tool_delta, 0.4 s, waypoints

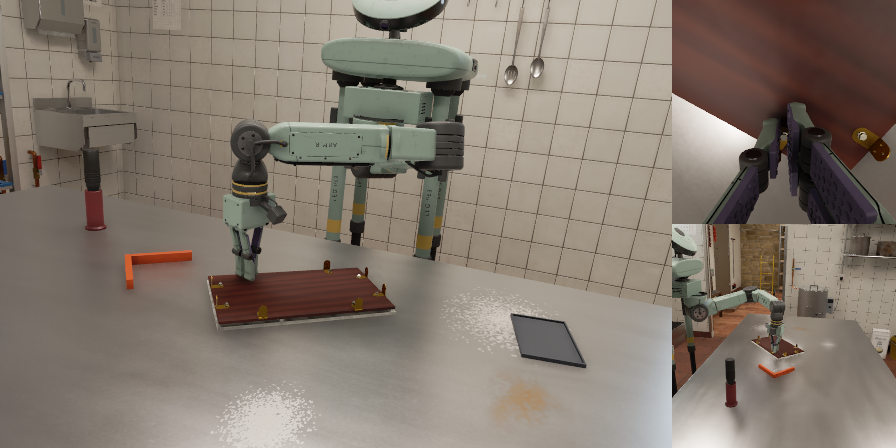R -139 367 884, 1 100 3, -63 3 -77, 5. Base. Camera 403, 2 29 96, 100 -8 0

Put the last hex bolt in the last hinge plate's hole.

R501499502500500500495 B500500500
